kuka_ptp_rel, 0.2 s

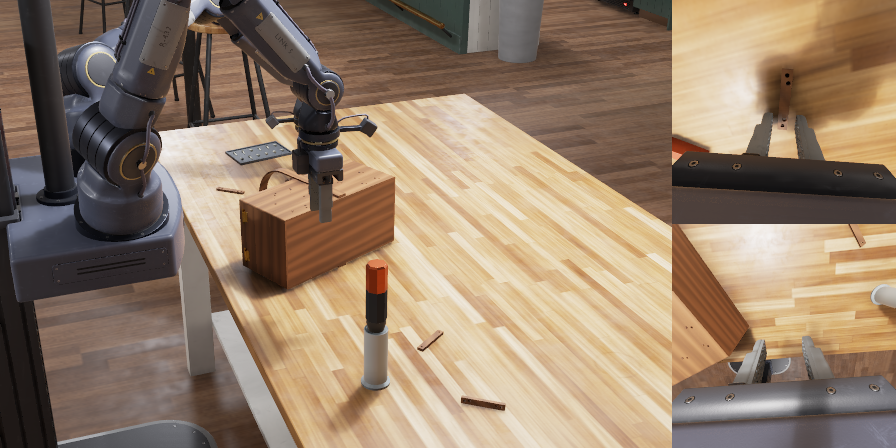R joints -24 26 -30 118 -12 39 5, 392 -231 971, 0 0 -100, 0 -100 0, 42. L joints 24 66 5 66 -33 45 -18, 565 363 773, 1 0 -100, 32 95 0, 26. Torso joints 580. Base. Camera -86 -1660 1673, 30 85 -44, 94 -34 -1

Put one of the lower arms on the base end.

L: PTP_REL {A1 0.05, A2 0.19, A3 0.08, A4 -0.30, A5 0.07, A6 0.26, A7 -0.25}
L: GRIP(0.1)
